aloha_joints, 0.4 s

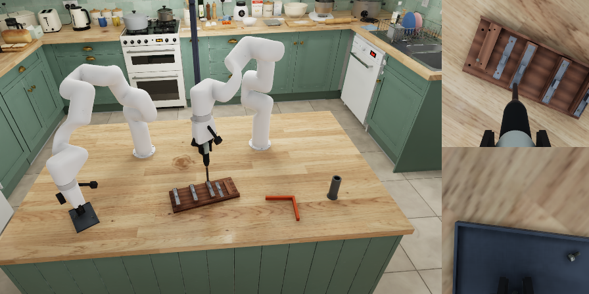R joints -27 22 1 122 0 37 -155, 506 -545 42, -1 1 -100, 77 63 0, 11. L joints 41 -4 2 119 -2 65 82, 390 22 246, 3 2 -100, 61 -79 0, 34. Camera 1444 44 1028, -80 4 -60, 7 100 -3
[0.722, -0.075, 0.042, 2.074, -0.031, 1.140, 1.430, 0.38, -0.468, 0.381, 0.016, 2.130, 0.000, 0.651, -2.710, 0.12]

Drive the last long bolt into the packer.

[0.720, -0.071, 0.043, 2.089, -0.031, 1.121, 1.431, 0.00, -0.468, 0.380, 0.016, 2.130, 0.000, 0.651, -2.710, 0.12]
